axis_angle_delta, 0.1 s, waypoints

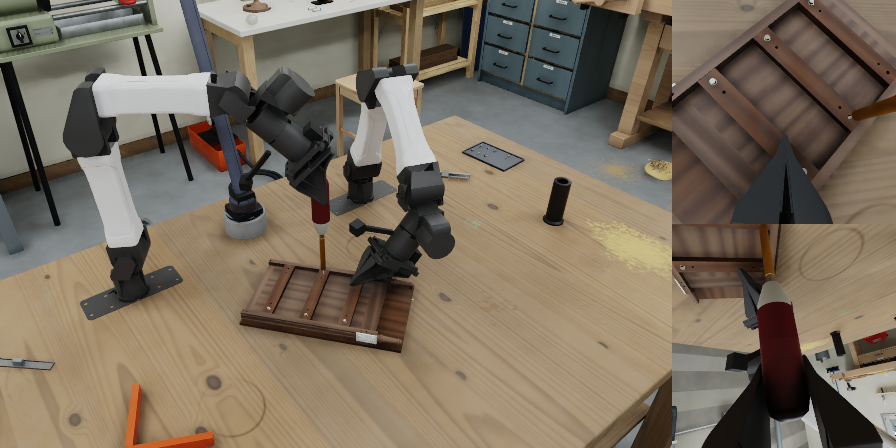R 278 35 219, 39 59 -71, -83 55 0, 35. L 354 55 46, -16 -57 -81, -96 27 0, 0. Camera 1027 -464 782, -67 47 -58, 59 81 -2

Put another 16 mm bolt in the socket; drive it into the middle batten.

right position: 0.0 0.0 -0.1; rotation: -0.42 -0.31 0.85 0.1; gripper: 3.0
left position: 0.0 0.0 0.1; rotation: -0.49 -0.51 0.70 0.9
